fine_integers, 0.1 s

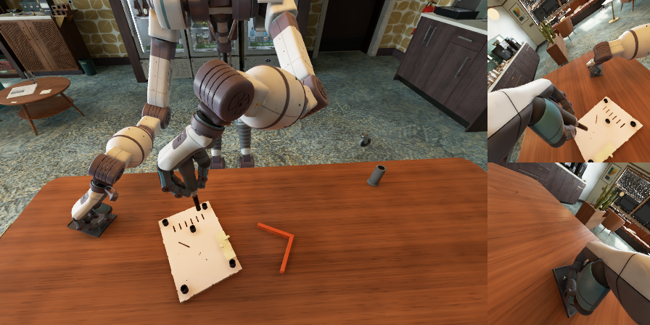R 642 -487 764, 0 1 -100, 41 -91 -1, 0, tips 24 51 131, 28 67 134, 9 56 78. L 752 -76 1084, 1 9 -100, -26 96 9, 19, tips 21 -38 152, 34 -80 154, 9 -75 155. Base. Camera 1112 38 1487, -73 3 -68, 5 100 -2
64223,-48695,76351,-30641,-6622,-79,0,2442,5091,13105,2829,6693,13426,878,5632,7837,75224,-7588,108404,-4075,30867,1422,1871,2141,-3822,15217,3353,-8001,15406,879,-7467,15469,0,0,0

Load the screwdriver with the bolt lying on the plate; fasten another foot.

64219,-48685,76288,-30660,-6624,-57,31,2443,4686,13214,2730,6985,13423,878,5482,8487,75215,-7545,108530,-4076,30869,1415,346,2628,-6917,14023,3019,-5601,14425,888,-6759,15158,-10,0,1
